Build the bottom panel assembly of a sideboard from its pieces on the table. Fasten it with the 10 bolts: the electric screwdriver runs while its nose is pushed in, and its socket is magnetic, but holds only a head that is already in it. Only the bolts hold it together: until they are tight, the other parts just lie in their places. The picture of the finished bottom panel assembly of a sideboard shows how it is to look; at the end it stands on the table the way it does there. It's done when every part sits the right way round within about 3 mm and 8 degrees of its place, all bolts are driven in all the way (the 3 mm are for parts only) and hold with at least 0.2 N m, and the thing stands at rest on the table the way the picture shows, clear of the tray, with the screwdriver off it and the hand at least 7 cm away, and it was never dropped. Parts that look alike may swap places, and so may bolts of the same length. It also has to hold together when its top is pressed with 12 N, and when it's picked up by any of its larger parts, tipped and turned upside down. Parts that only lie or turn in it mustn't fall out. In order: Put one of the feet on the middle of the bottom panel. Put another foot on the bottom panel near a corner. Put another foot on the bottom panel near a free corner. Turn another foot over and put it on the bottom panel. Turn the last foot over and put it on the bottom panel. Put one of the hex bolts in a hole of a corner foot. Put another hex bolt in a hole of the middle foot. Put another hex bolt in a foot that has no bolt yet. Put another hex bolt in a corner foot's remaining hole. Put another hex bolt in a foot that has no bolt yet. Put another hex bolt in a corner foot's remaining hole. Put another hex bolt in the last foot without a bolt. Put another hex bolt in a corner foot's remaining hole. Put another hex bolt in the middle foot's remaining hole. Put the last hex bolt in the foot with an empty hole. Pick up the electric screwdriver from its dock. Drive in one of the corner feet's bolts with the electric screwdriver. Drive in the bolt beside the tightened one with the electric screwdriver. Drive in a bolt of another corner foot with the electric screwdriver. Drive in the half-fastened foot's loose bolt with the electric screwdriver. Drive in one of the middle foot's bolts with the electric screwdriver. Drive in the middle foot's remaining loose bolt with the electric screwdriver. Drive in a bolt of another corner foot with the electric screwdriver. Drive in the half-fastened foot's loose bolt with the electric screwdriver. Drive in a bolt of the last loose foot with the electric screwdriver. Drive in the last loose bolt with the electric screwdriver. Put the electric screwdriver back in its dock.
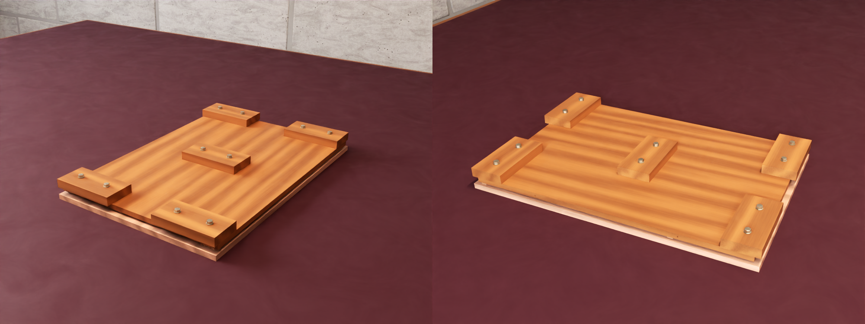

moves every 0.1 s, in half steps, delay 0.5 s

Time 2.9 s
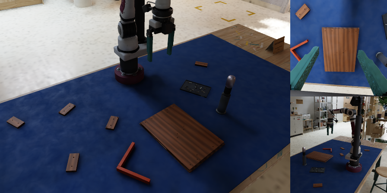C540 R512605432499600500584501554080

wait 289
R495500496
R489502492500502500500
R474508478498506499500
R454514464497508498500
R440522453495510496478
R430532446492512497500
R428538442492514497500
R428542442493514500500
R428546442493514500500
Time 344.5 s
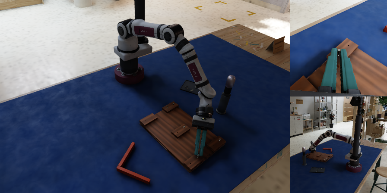C540 R548675370478550416403501526006

R500500500500500500506
hold
hold
hold
hold
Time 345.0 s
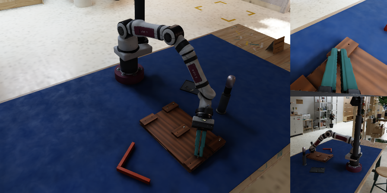C540 R548676370478550416403501526006

hold
hold
hold
hold
hold
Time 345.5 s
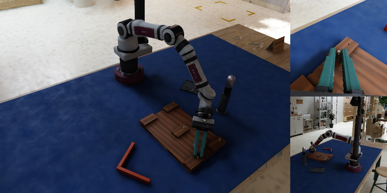C540 R548676370478550416403501526012

hold
hold
hold
hold
hold
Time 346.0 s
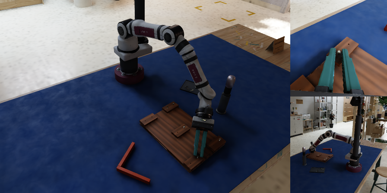C540 R548676370478550416403501526012

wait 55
R500490500
R500480500
R501480506
R501486513504500501500
R506482532512498497500
R511476555521496495500
R515476578528494493500
R516480593532494494500
R517484602536492494500
R516486603539492494500
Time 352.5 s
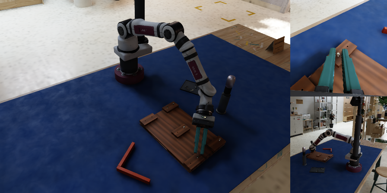C540 R548673371478551417403501526012

R518490605539494494500
R520494604539494494500
R519498606539492494500
R519500606541492495500
R521502607541492495500
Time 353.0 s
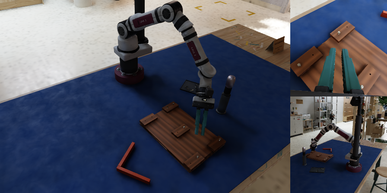C540 R551667388485567428402501521012

R522504608541492495500
R520508609541492495500
R520510609540492497500
R518512607541492498500
R519514606541492498500
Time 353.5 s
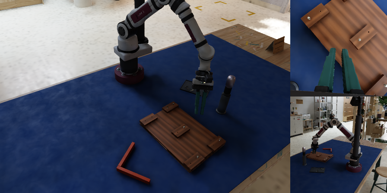C540 R556665415494587452401501514012

R519518606541492498500
R519520606541492498500
R519524606540492500500
R519526603540492500500
R518530597537492500500
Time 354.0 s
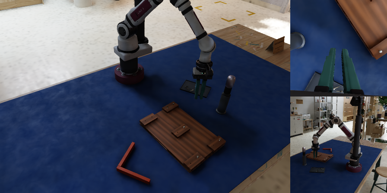C540 R561667445499599486400500507012

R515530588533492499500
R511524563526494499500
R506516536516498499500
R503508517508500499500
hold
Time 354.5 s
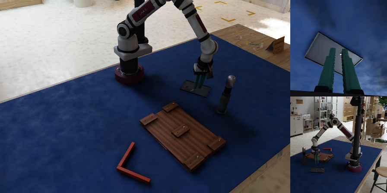C540 R566672471499598519400499499012

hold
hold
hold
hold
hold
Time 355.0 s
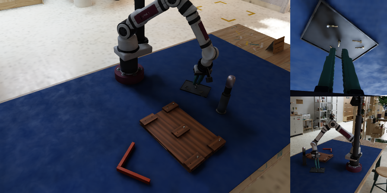C540 R568678485498593536400499495012

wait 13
R501504498
R501506496
R499512492
R499520487
R501522488
R500518493
R500512497
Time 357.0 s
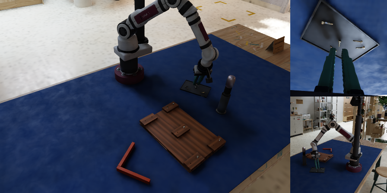C540 R569678485498593537400500495012

R500506500
R500502500
R500502500500498500488
hold
R500502500500500500500
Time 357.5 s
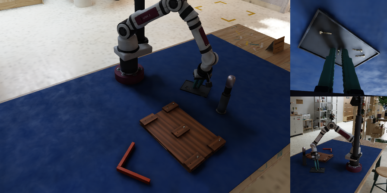C540 R568682483498593537400500495012

hold
hold
hold
hold
hold
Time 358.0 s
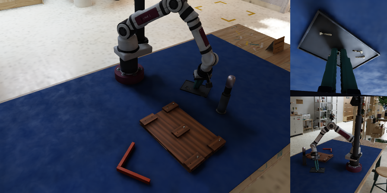C540 R569683483498593537400500495006

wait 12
R500496500
R500488500
R495482496499500502500
R488484489496500505500
R477484471489500512500
R459478450481500519500
R448476432473500523500
R445480423469500525500
R448482415465500524500
